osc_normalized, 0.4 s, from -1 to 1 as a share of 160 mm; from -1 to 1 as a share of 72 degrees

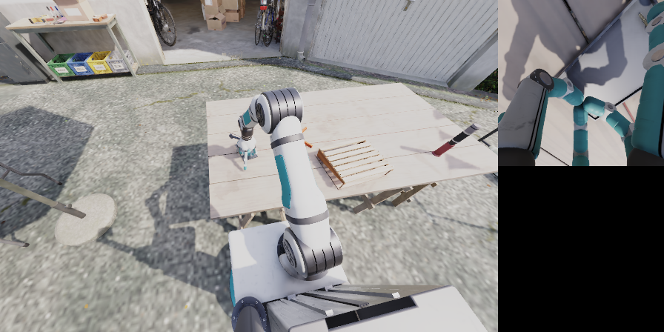R 651 66 783, 1 0 -100, 4 -100 0, 5, tips 0 -9 131, 101 -33 138, 7 8 131, -7 9 131, -102 -33 138. Base. Head -11 55. Camera 14 174 1573, 57 -11 -82, -18 -98 0

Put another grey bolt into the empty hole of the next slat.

[0.123, -0.084, 0.005, 0.148, 0.026, 0.071, 0.98, 0.000, 0.009, -0.005, -0.008, -0.002, 0.005, 0.000, 0.000, 0.000, 0.000, 0.000, 0.000, 0.014, 0.008, 0.006, 0.000, 0.000, 0.000, 0.000, 0.000]
